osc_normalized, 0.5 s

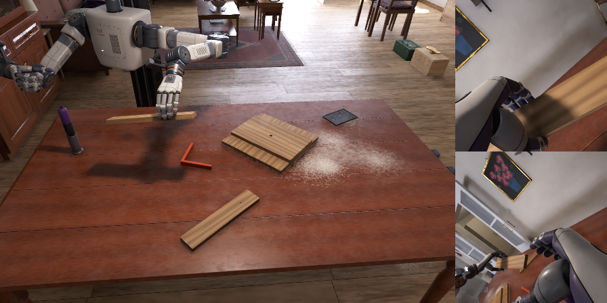R 600 85 342, -45 89 -5, 89 45 4, 86, tips 15 -4 124, 21 97 126, 3 97 125, -12 98 121, -27 94 107. L 558 581 267, 36 11 -93, -89 -24 -38, 56, tips 15 -13 124, 21 -83 125, 4 -83 125, -12 -83 121, -27 -79 109. Base. Camera 1353 1153 856, -72 -31 -62, -39 92 0

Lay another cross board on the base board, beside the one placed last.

[0.001, -0.002, -0.002, 0.000, 0.000, 0.000, -0.79, 0.000, 0.000, 0.000, 0.000, 0.000, 0.000, 0.000, 0.000, 0.000, 0.000, 0.000, 0.000, 0.000, 0.000, 0.000, 0.000, 0.000, 0.000, 0.000, 0.000, 0.000, 0.15, 0.000, 0.000, 0.000, 0.000, 0.000, 0.000, 0.000, 0.000, 0.000, 0.000, 0.000, 0.000, 0.000, 0.000, 0.000, -0.309, 0.599, 0.245]
